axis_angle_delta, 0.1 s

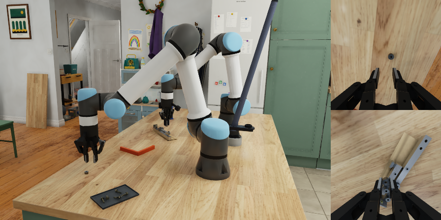R 411 -54 83, 0 -1 -100, 35 94 -1, 15. L 568 571 68, -1 -1 -100, 98 17 -1, 30. Camera -59 1540 522, 28 -94 -21, -96 -29 1

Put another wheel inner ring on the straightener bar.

right position: 0.5 2.0 -0.7; rotation: 0.89 0.46 -0.06 0.3; gripper: 0.0
left position: 0.3 1.6 -1.1; rotation: 0.80 -0.60 -0.01 0.5
